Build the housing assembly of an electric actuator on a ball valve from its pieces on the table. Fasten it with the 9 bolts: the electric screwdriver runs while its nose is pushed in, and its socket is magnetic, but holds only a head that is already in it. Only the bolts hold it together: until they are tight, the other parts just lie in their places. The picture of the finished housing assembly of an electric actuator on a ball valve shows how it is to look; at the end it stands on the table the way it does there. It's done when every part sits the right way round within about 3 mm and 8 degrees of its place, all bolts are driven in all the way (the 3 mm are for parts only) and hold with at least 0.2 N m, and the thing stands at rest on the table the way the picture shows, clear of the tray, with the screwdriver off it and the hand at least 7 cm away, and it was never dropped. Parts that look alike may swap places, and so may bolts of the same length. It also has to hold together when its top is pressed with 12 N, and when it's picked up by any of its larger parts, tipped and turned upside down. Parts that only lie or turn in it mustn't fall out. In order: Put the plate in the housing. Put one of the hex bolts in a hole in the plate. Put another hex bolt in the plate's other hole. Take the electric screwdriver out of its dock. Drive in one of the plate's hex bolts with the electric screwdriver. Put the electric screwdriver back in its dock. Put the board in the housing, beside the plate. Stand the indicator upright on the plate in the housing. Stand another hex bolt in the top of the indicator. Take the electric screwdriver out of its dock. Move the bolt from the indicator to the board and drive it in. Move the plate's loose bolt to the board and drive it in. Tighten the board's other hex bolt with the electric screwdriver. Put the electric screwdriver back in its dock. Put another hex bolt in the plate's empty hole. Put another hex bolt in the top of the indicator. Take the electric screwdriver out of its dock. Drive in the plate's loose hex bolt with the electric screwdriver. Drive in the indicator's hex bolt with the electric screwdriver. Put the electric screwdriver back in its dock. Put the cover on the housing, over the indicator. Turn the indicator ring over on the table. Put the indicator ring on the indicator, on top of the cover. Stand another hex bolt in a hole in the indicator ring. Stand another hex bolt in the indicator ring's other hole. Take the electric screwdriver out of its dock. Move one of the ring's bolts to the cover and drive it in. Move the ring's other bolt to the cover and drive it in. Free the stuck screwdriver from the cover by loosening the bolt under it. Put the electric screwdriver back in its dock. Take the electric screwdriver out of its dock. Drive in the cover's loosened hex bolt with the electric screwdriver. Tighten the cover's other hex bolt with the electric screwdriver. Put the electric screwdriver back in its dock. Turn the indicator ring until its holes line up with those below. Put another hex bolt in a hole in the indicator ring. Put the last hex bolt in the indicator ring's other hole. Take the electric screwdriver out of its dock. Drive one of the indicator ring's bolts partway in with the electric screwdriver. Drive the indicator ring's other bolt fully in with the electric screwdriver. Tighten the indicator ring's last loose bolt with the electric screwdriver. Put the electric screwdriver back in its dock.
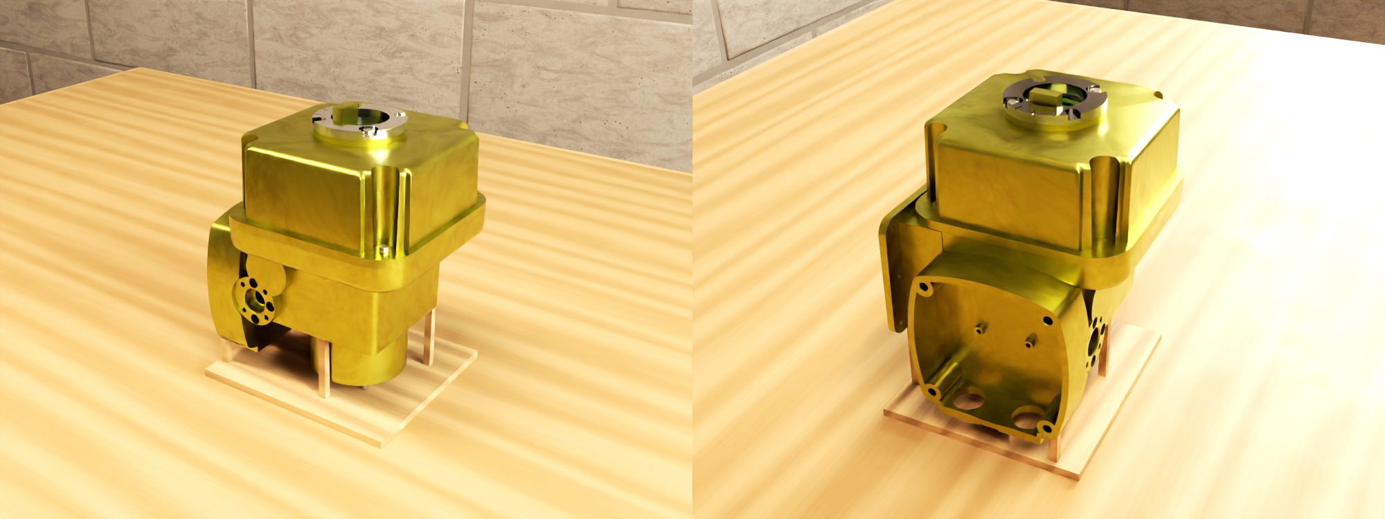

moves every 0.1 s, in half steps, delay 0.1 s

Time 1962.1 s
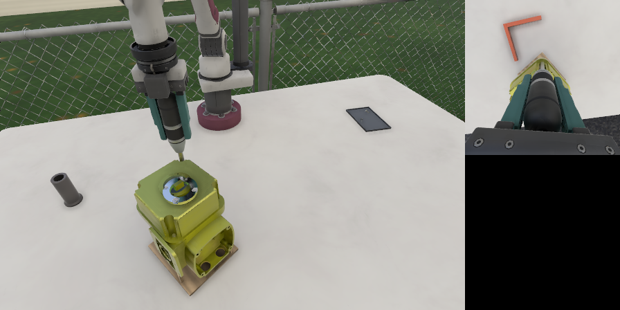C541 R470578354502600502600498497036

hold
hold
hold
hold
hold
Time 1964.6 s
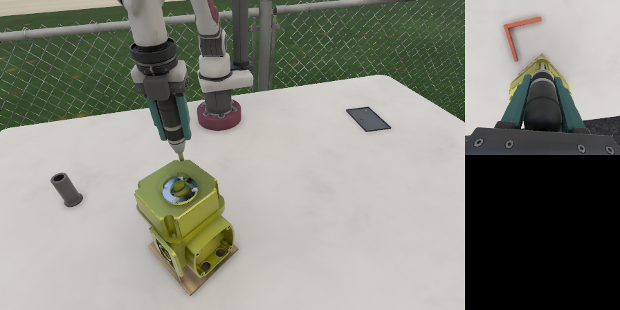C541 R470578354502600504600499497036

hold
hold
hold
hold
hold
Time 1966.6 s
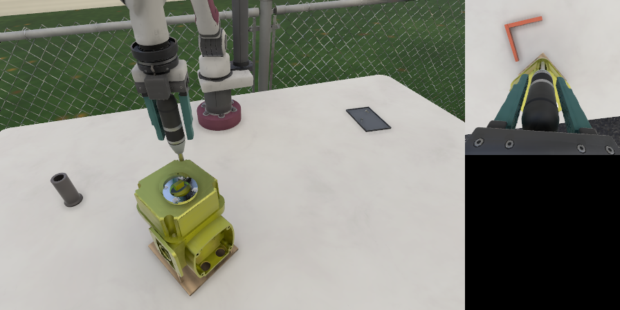C541 R470577354500600503600500497046

hold
hold
hold
hold
hold
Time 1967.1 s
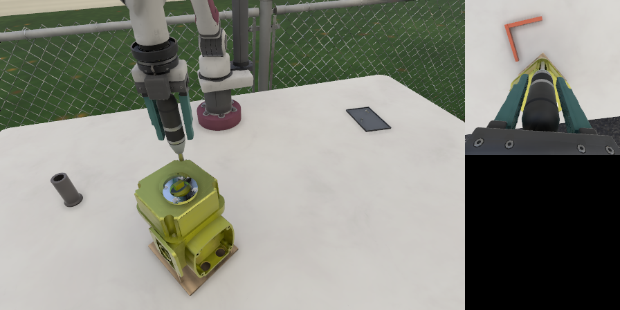C541 R470577354500600503600500497046

hold
hold
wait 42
R500500500500502500505
R499500498500522500500
R498500496502546499500
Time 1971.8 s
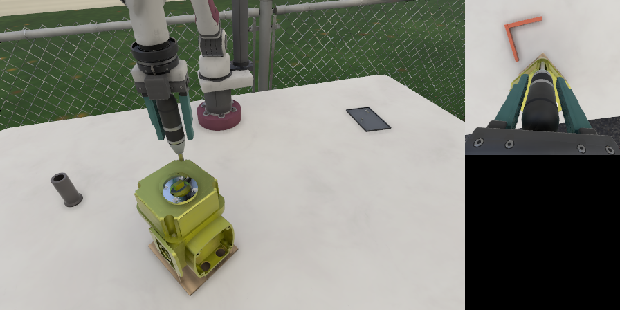C541 R470577354501600503600500495046

R500500496502560499500
R501500497501562502497
R500500500499562503500
R500500500499562503500
R500500500501564502500
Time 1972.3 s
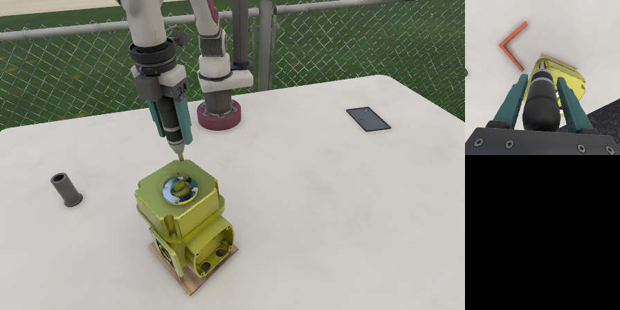C541 R469577353502600504583501444048

R500500500501562502500
R500500500501562502500
R500500500499562503500
R500500500499562503500
R501500502501564502500
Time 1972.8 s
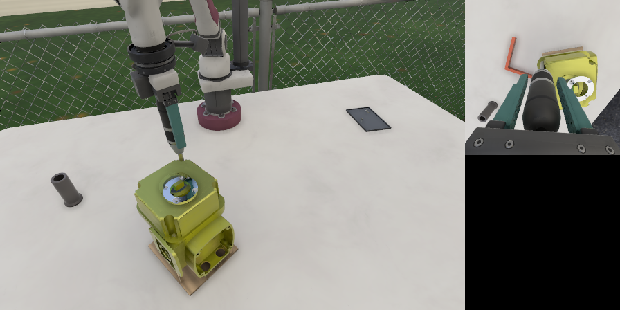C541 R469577353502600504540503408048

R500500500501564502500
R500500500501562502500
R500500500499562503500
R500500500499560503500
R500500500501542502500
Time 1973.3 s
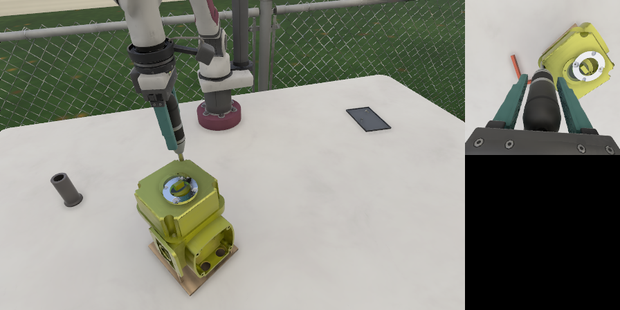C541 R469577354502600504483504402048

hold
hold
R500500500500500500500
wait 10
R500500500500500500496
R502500499
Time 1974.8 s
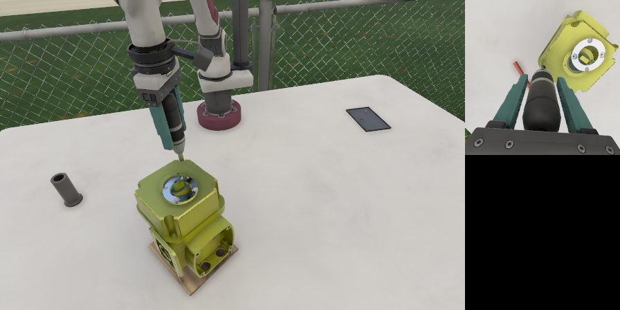C541 R469577354502600504470505405048

hold
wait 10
R500500500500500500460
R500500500500500500460
R500500500500500500460
R500500500500500500490
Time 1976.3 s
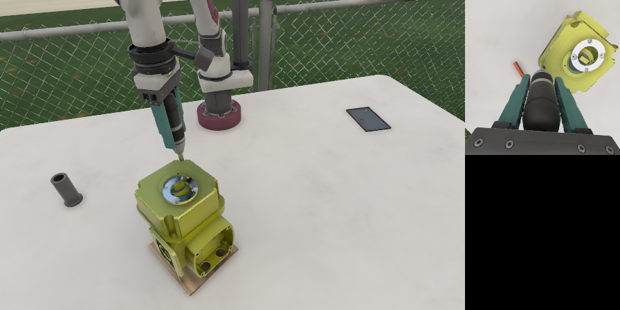C541 R469577353502600504470504405036

R500500500500500500490
R500500500500500500490
hold
hold
hold
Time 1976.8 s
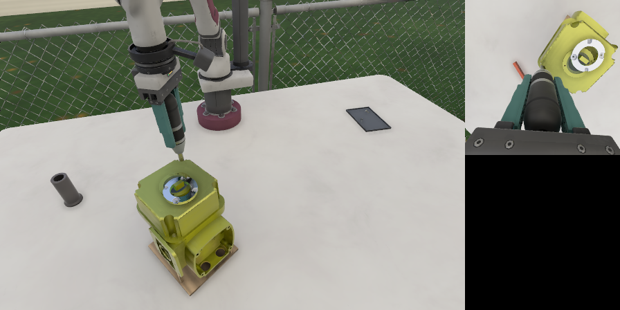C541 R469577354502600504470504405036

hold
hold
hold
hold
hold
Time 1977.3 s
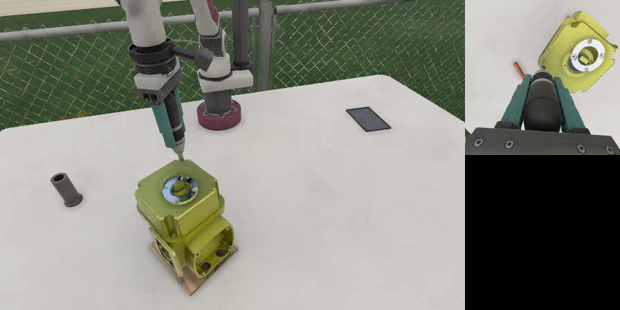C541 R469577354502600504470504405036

hold
hold
hold
hold
hold
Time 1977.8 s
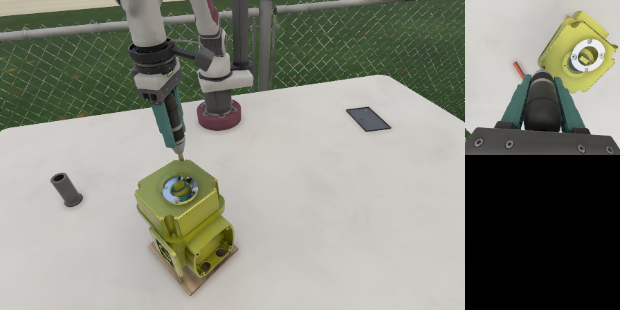C541 R469577354502600504470504405036

hold
hold
hold
hold
hold
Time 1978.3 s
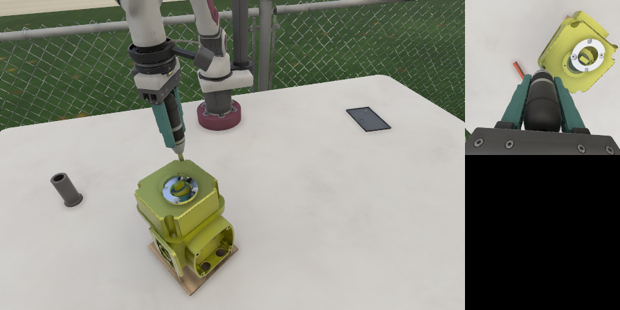C541 R469577354502600504470504405036

hold
hold
hold
hold
hold
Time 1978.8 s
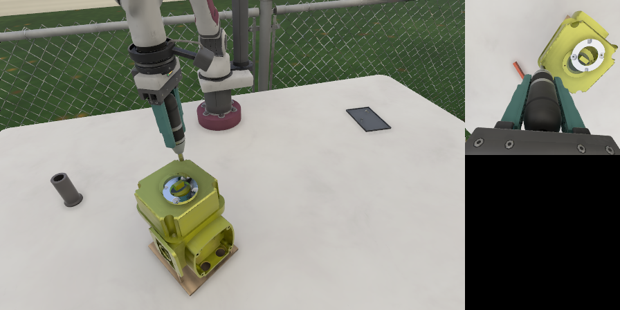C541 R469577354502600504470504405036

hold
hold
hold
hold
hold
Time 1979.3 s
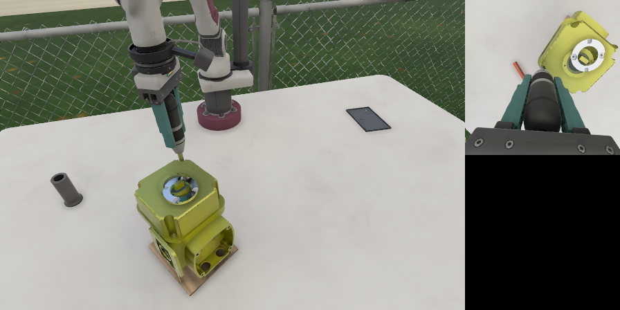C541 R469577354502600504470504405036

hold
hold
hold
hold
hold
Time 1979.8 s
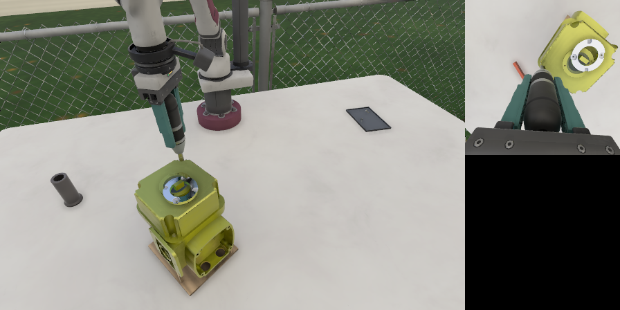C541 R469577354502600504470504405036

hold
hold
hold
hold
hold
